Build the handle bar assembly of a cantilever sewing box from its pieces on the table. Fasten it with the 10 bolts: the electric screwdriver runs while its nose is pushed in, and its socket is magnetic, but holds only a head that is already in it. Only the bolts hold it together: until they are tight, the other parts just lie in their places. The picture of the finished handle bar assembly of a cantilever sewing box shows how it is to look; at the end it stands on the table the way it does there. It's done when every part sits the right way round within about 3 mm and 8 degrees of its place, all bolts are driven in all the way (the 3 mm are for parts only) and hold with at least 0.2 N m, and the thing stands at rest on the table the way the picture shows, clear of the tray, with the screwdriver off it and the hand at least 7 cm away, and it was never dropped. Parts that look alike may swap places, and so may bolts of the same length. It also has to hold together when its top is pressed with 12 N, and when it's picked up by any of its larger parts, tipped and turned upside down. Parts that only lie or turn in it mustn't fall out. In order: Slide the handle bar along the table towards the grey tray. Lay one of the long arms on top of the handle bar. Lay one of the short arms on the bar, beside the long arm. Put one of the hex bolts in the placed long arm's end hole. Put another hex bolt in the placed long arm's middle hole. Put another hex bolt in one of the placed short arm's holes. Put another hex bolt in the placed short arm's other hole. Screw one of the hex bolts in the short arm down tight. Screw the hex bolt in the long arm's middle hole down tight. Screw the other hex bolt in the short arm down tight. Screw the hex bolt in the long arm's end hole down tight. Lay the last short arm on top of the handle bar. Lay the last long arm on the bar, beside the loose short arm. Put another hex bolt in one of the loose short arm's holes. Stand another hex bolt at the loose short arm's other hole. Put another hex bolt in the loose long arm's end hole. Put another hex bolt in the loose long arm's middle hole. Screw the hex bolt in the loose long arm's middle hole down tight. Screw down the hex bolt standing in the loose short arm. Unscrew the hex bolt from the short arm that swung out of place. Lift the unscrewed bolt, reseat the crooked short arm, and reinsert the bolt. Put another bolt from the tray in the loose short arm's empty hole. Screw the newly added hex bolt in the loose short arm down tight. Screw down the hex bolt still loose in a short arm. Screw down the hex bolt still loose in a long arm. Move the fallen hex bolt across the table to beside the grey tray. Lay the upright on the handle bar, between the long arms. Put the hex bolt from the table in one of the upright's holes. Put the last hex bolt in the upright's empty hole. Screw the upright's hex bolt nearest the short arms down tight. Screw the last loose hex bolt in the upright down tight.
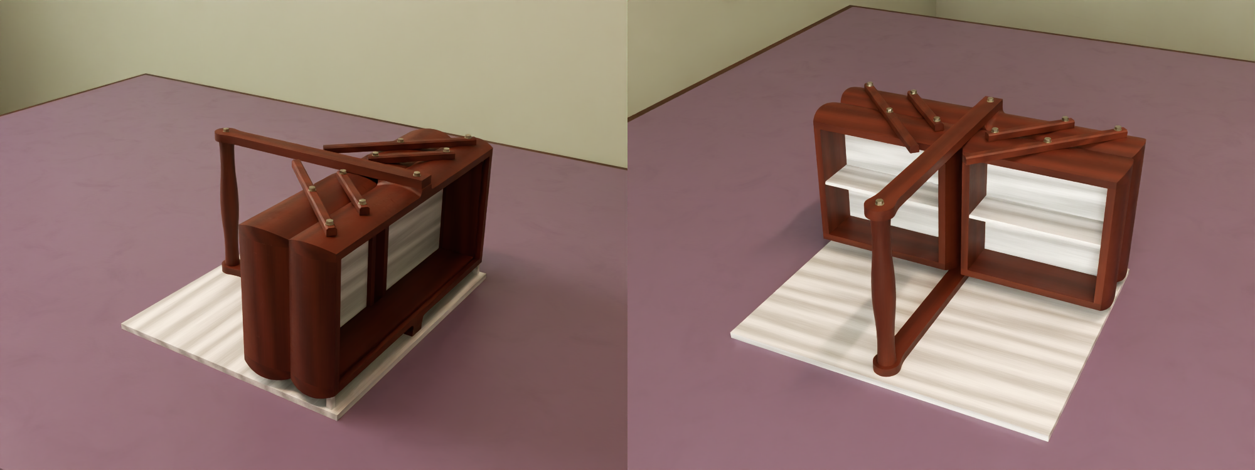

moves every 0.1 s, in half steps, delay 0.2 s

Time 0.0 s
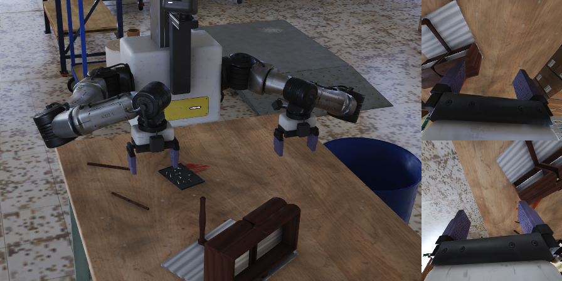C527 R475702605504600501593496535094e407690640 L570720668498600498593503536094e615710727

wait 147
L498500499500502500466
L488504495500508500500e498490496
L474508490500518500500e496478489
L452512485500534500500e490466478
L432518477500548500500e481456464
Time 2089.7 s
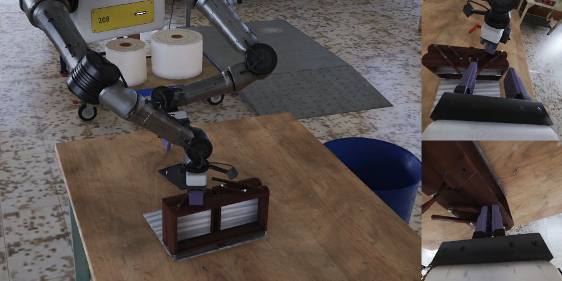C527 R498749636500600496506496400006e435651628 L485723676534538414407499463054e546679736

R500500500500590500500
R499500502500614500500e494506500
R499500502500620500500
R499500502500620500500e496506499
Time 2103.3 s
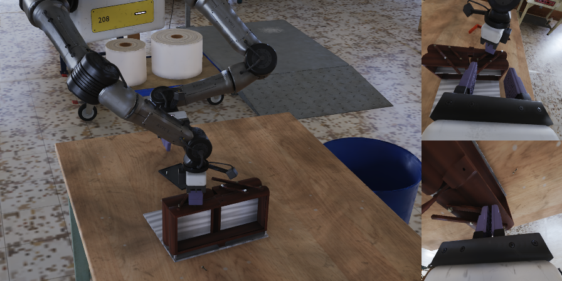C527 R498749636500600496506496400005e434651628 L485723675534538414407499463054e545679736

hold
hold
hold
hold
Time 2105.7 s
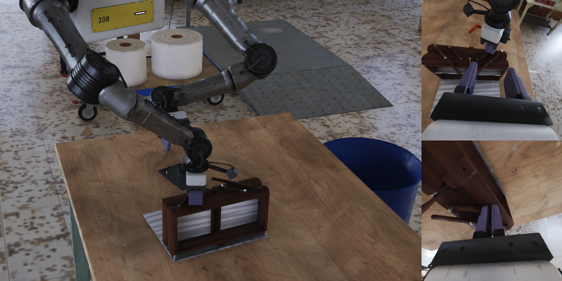C527 R498749636500600496506496400005e434651628 L485723675534538414407499463054e545679736

hold
hold
hold
hold
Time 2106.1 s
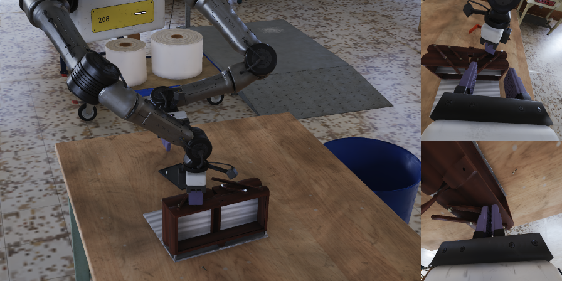C527 R498749636500600496506496400005e434651628 L485723675534538414407499463054e545679736

hold
hold
hold
hold
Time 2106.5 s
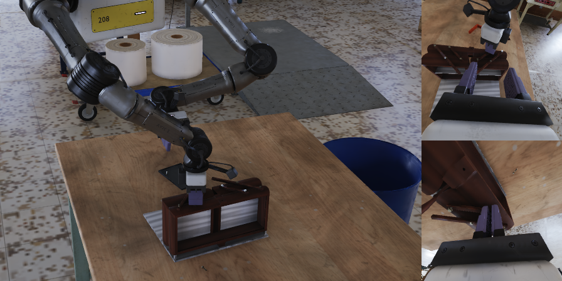C527 R498749636500600496506496400005e434651628 L485723675534538414407499463054e545679736

hold
hold
hold
hold
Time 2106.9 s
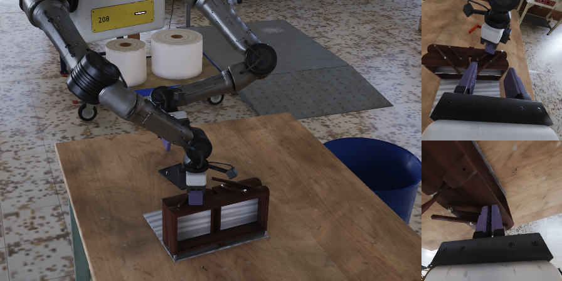C527 R498749636500600496506496400005e434651628 L485723675534538414407499463054e545679736

hold
hold
hold
hold
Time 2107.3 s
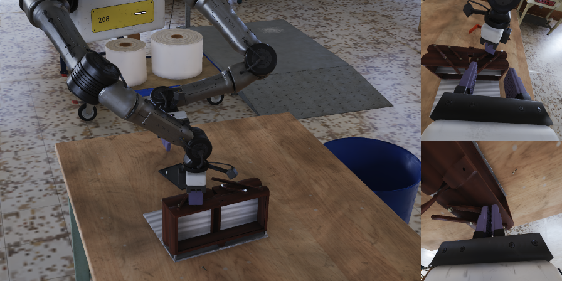C527 R498749636500600496506496400005e434651628 L485723675534538414407499463054e545679736

hold
hold
hold
hold
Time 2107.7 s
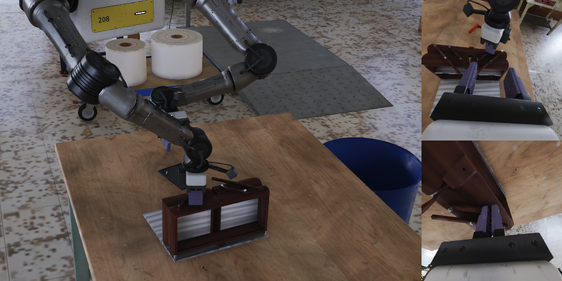C527 R498749636500600496506496400005e434651628 L485723675534538414407499463054e545679736

hold
R499502502 L499506489500494500500
R497506503 L499520465500480500500
R495510503 L496532444500470500500
